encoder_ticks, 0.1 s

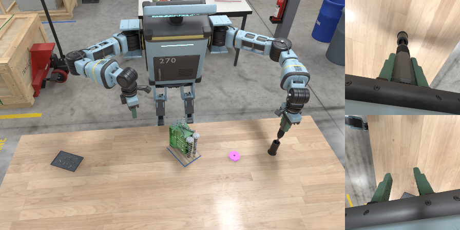R joints 112 51 -87 110 -85 95 -47, 451 -246 304, 0 1 -100, 96 27 1, 45. L joints 113 59 -105 69 -84 82 -76, 538 501 219, 0 0 -100, -100 -7 0, 31. Torso joints 475. Base. Camera 1338 -128 1191, -69 6 -72, 9 100 0
3327,2634,1060,3302,1085,3133,1518,45,3336,2718,849,2838,1097,2979,1179,31,475,0,0,2048

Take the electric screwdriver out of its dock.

3327,2634,1059,3301,1085,3132,1517,45,3376,2722,865,2844,1097,3033,1182,0,475,0,0,2048
